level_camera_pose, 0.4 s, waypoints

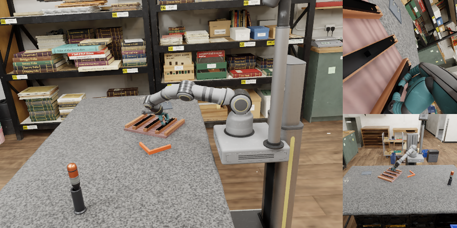R -72 716 1664, 22 97 -9, 50 -3 86, 6, tips 15 25 90, 15 50 91, 6 37 56. Base. Camera 743, -2 36 93, 100 6 0
R482679666522597491550497586006t500500500i500500500m500500500 B500500500

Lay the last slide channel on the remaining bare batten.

R482679666522597491550497586000t500502499i501495499
